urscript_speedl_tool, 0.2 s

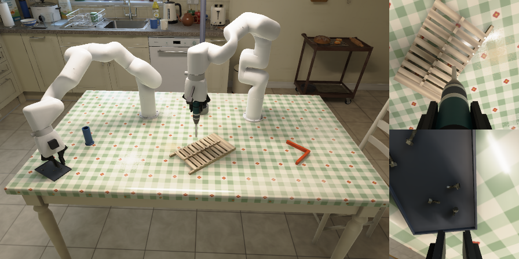R -629 830 940, 22 96 -17, 62 0 78, 19. L 11 629 1101, 1 100 0, -95 1 31, 34. Camera 891, 0 57 82, 100 -1 0

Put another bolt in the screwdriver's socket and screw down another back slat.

speedl(in_tool([0.014, -0.002, 0.030, 0.03, -0.18, 0.01]), a=5) # right
rq_move(219) # right
speedl(in_tool([0.000, 0.000, 0.000, 0.00, 0.00, 0.00]), a=5) # left
rq_move(254) # left
